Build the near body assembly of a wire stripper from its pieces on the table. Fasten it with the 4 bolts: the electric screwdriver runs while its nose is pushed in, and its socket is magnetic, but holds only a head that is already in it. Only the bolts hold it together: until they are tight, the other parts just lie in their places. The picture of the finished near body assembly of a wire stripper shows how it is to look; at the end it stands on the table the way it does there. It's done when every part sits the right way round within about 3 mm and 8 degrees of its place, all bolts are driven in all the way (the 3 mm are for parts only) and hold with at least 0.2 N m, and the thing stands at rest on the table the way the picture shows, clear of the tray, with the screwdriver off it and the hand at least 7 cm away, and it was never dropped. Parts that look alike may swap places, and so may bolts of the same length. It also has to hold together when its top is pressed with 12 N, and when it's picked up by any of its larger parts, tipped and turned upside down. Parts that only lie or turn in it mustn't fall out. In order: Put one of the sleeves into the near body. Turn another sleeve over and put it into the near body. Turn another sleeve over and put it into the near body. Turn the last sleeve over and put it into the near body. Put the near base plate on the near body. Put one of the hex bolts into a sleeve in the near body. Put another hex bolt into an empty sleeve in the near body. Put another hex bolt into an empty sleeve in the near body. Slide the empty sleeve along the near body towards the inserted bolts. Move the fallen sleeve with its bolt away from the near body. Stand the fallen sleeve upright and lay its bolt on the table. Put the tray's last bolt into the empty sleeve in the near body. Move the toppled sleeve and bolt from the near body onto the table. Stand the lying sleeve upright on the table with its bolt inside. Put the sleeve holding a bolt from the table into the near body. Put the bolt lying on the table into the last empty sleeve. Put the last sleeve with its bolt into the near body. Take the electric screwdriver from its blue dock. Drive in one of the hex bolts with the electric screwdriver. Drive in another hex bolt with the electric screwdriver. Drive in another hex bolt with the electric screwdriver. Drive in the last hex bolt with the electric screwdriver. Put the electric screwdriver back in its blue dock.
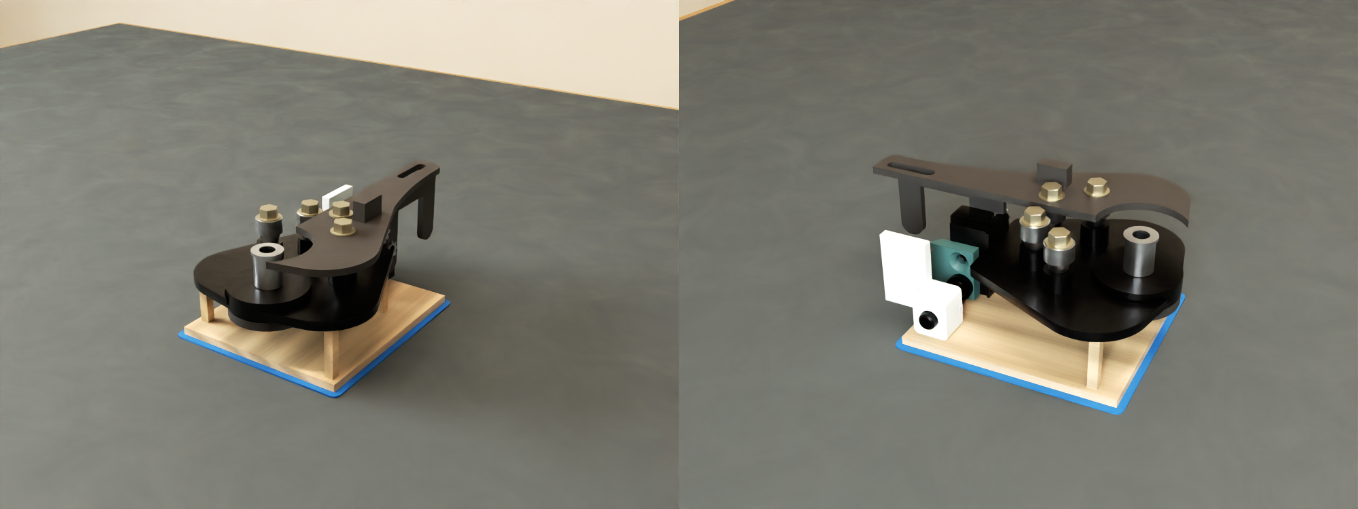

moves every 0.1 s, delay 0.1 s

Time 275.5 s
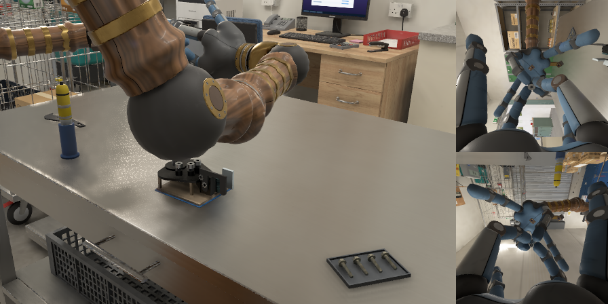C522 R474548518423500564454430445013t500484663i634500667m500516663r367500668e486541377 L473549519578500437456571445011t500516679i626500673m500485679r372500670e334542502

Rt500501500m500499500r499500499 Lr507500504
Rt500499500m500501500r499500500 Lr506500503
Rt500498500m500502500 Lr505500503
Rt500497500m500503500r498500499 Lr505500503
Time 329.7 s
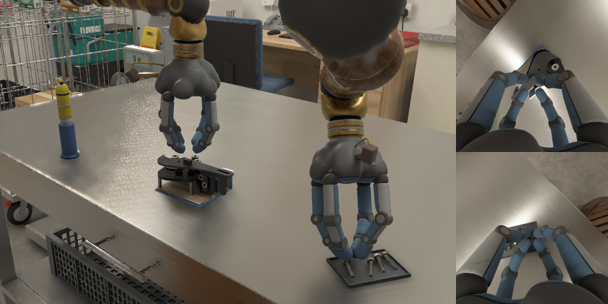C522 R551612419505588452427536558015t500482679i518500679m500517679r483500678e524509359 L480592487498600501421498561029t500524678i524500678m500476679r476500679e389508533

R493502502501502485500
R493503502501502484500
R495504502501501488500
R498504501
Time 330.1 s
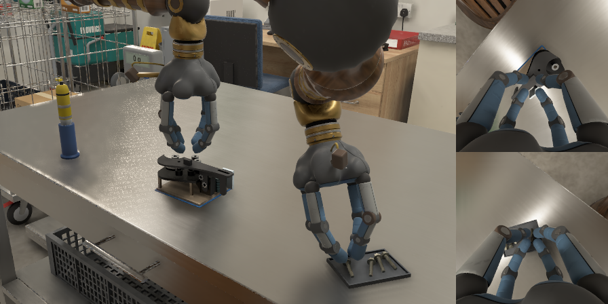C522 R550614420522586454437548561015t500482679i518500679m500517679r483500678e521512357 L480592487498600501421498561029t500524678i524500678m500476679r476500679e389508533

R499504500
R499504499
R501502499499500504500
R503500500499500510500
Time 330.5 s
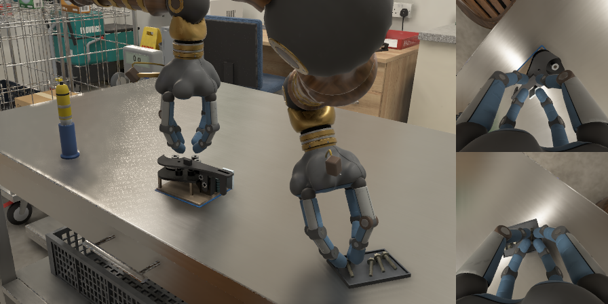C522 R550615420520586453436548561015t500482679i518500679m500517679r483499678e521512358 L480592487498600501421498561029t500524678i524500678m500476679r476500679e389508533

R504499500500500515500
R505499500500500516500
R505499499500500516500r499501501
R504499499500500516500r499502501
